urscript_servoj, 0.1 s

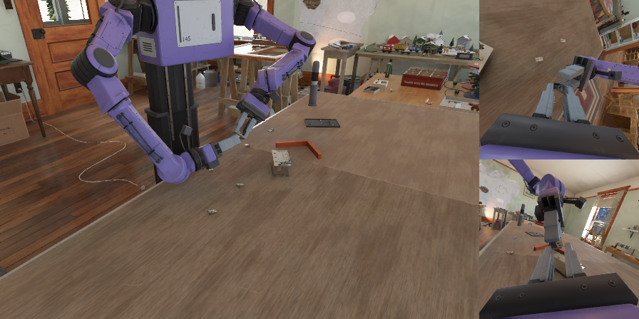R joints 64 46 57 75 60 -87 22, 449 -128 119, 11 98 16, 87 -17 47, 24. L joints 61 32 88 104 57 34 39, 440 -90 133, 16 -75 -64, -48 -63 61, 23. Torso joints 814. Base. Camera 1161 -746 524, -66 60 -45, 67 74 0
servoj([1.1136, 0.7986, 0.9996, 1.3140, 1.0432, -1.5115, 0.3826]) # right
rq_move(190) # right
servoj([1.0650, 0.5604, 1.5289, 1.8171, 0.9932, 0.5944, 0.6814]) # left
rq_move(193) # left
set_torso([0.814])
set_base([0.000, 0.000, 0.0000])

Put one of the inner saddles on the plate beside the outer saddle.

servoj([1.1723, 0.7818, 0.9720, 1.2536, 0.9572, -1.6434, 0.4938]) # right
rq_move(155) # right
servoj([1.1407, 0.5932, 1.5041, 1.8483, 1.0476, 0.6760, 0.6173]) # left
rq_move(255) # left
set_base([0.000, 0.000, -0.0001])
